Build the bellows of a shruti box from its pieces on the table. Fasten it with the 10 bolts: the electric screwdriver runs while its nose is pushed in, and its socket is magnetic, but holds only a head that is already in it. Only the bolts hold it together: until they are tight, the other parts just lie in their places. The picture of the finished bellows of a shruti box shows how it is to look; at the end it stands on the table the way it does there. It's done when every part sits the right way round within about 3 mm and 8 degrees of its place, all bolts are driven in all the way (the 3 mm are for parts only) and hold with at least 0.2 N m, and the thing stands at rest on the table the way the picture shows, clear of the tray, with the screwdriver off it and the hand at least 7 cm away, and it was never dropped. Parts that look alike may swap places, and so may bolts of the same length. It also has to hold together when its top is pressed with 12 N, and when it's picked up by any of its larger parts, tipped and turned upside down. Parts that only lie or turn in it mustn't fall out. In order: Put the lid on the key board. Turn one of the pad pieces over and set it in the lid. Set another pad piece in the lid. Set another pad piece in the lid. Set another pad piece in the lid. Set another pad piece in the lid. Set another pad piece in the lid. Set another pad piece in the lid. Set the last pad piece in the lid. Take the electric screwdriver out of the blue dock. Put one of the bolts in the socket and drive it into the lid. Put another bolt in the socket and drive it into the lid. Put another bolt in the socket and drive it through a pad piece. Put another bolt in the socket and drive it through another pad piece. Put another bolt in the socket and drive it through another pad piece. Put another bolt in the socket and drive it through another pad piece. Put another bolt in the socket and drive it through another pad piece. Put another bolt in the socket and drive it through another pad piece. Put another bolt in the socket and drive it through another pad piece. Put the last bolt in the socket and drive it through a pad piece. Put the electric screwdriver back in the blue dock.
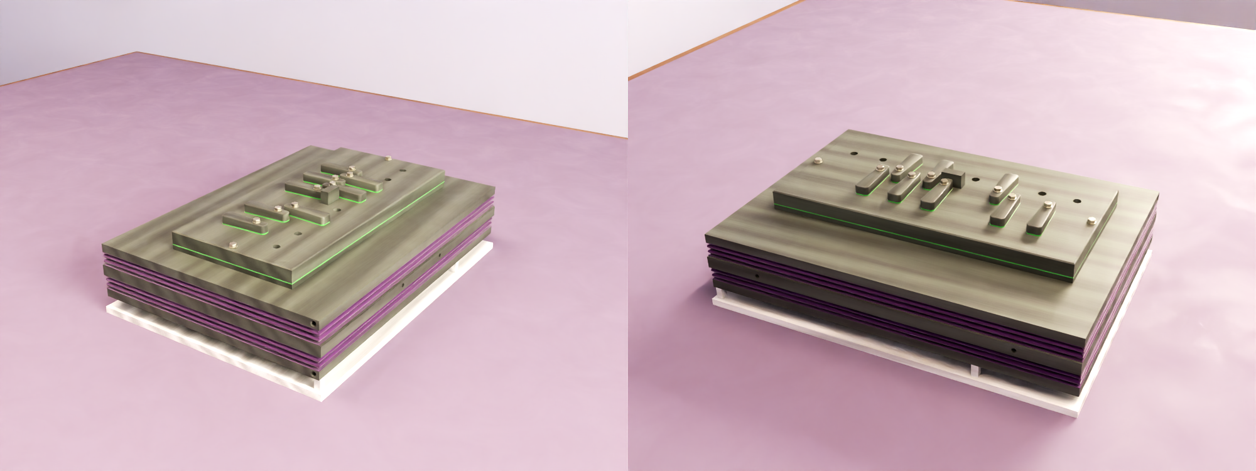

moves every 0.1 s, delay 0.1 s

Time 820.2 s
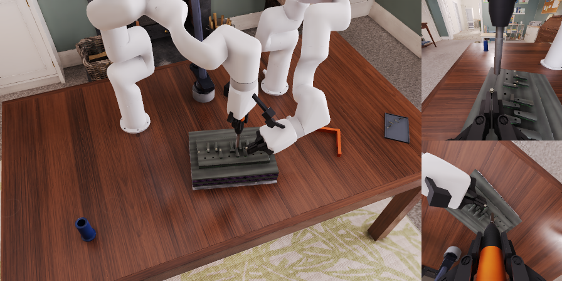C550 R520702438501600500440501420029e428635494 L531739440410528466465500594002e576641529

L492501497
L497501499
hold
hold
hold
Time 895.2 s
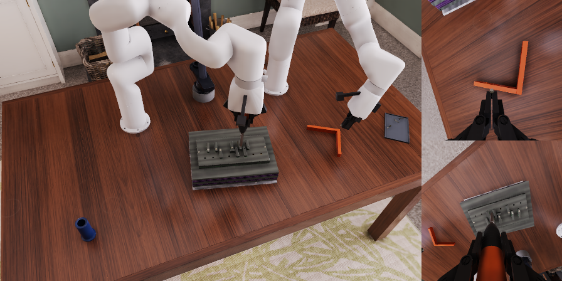C550 R523701439500600499402501519029e430635493 L624749479461589476503528596002e583635552

L447492478499495515500
L448491477499495515500
L448490477500495515500
L450489478500495515500
L450491479501495515500
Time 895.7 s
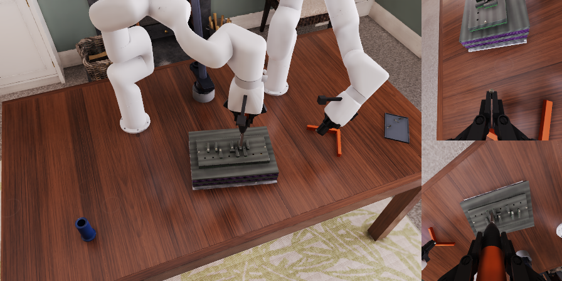C550 R523701439500600499402501519029e430635493 L597744467442576471487527595002e578635551

L449494481501496516500
L448495481501496516500
L449496481501496515500
L449495481501496515500
L447495480501497516500
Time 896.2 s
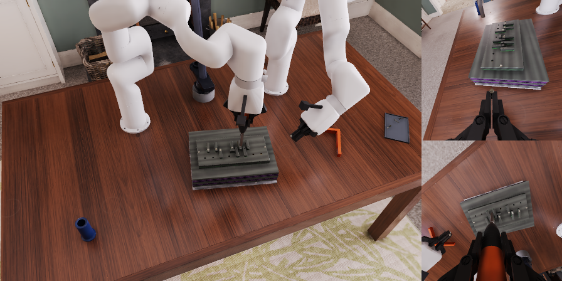C550 R523701439500600499402501519029e430635493 L571741456426558467474519595002e579635548

L447495480502497515500
L447497481502497515500
L448498481502497515500e519510481
L450500481502498515500
L454501481502498513500
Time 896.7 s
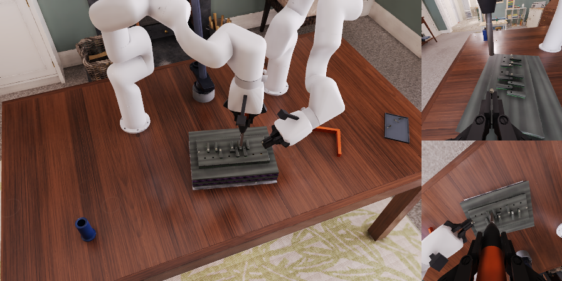C550 R523701439500600499402501519029e430635493 L543739446414537466466507594002e586639540

L458504483502498510500
L466502486501499507500
L477500489
L489499493500499501500
L494500497
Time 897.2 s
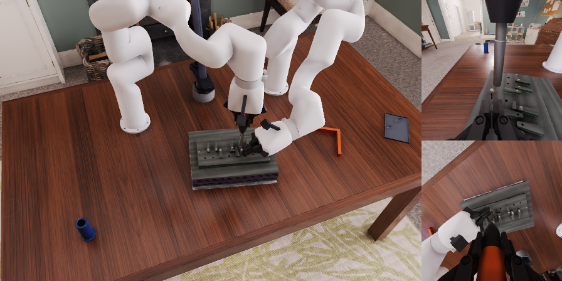C550 R523701439500600499402501519029e430635493 L527740439410526465464500593002e593645529

hold
hold
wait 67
R500500498
R499501496
R498502495
